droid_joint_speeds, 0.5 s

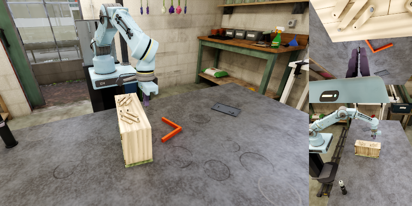R joints -5 58 1 57 -26 73 -100, 745 51 223, 7 -6 -100, -100 5 -7, 6. Torso joints 579. Base. Camera 1272 -139 521, -81 35 -48, 41 91 -2

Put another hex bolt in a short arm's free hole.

[0.57, 0.21, 0.40, -0.27, 0.51, 0.05, -0.28, 1.00, 0.000, 0.000, 0.000, 0.000]
